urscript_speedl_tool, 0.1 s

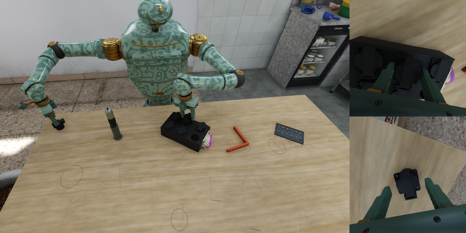R -663 727 673, 0 100 0, -62 0 79, 65. L 76 688 662, 16 98 -10, 85 -19 -49, 49. Base. Camera 797, 0 72 69, 100 -1 0

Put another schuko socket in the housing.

speedl(in_tool([0.000, 0.000, 0.000, 0.00, 0.00, 0.00]), a=5) # right
rq_move(104) # right
speedl(in_tool([0.002, -0.007, 0.010, 0.11, -0.02, 0.01]), a=5) # left
rq_move(164) # left
set_base([0.000, 0.000, 0.00])
